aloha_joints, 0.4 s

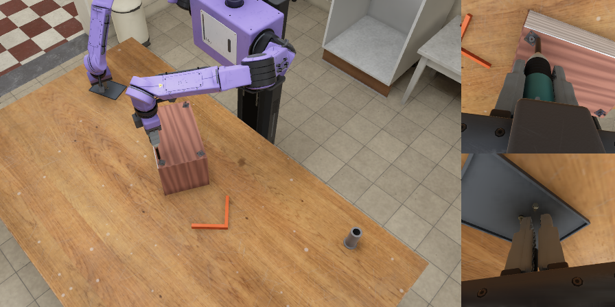R joints 117 38 10 94 -63 -53 157, 459 -447 791, -9 -33 -94, 96 -27 0, 9. L joints 127 29 54 82 -26 -96 51, 564 169 1081, 0 0 -100, -31 -95 0, 31. Torso joints 766. Base. Camera 929 951 2122, -39 -44 -81, -74 67 0
[2.220, 0.501, 0.934, 1.432, -0.457, -1.682, 0.896, 0.33, 2.049, 0.657, 0.166, 1.640, -1.101, -0.931, 2.744, 0.10, 0.766, 0.000, 0.000, 0.000]

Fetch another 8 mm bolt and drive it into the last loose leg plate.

[2.215, 0.507, 0.928, 1.450, -0.474, -1.661, 0.894, 0.00, 1.986, 0.630, 0.179, 1.568, -1.005, -0.942, 2.806, 0.10, 0.766, 0.000, 0.000, 0.000]
